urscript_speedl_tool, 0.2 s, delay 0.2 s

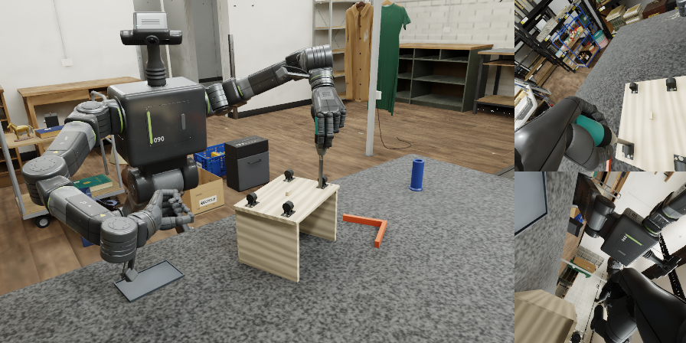R -176 425 868, 86 15 49, -49 -8 87, 2, tips 18 35 106, 18 60 108, 6 43 74, -10 40 66, -21 39 59. L 155 299 986, 2 100 2, -9 -2 100, 27, tips 16 -21 124, 24 -63 125, 6 -63 125, -11 -43 56, -22 -42 51. Base. Camera 600, -2 35 94, 100 4 0

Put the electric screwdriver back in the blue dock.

speedl(in_tool([0.000, 0.000, 0.000, 0.00, 0.00, 0.00]), a=5) # right
rq_move(250) # right
set_thumb([0.000, 0.000, 0.000]) # right
set_index([0.000, 0.000, 0.000]) # right
set_middle([0.000, 0.000, 0.000]) # right
set_ring([0.000, 0.000, 0.000]) # right
set_little([0.000, 0.000, 0.000]) # right
speedl(in_tool([0.000, 0.000, 0.000, 0.00, 0.00, 0.00]), a=5) # left
rq_move(222) # left
set_thumb([0.000, 0.000, 0.000]) # left
set_index([0.000, 0.000, 0.000]) # left
set_middle([0.000, 0.000, 0.000]) # left
set_ring([0.000, 0.000, 0.000]) # left
set_little([0.000, 0.000, 0.000]) # left
set_base([0.000, 0.000, 0.00])
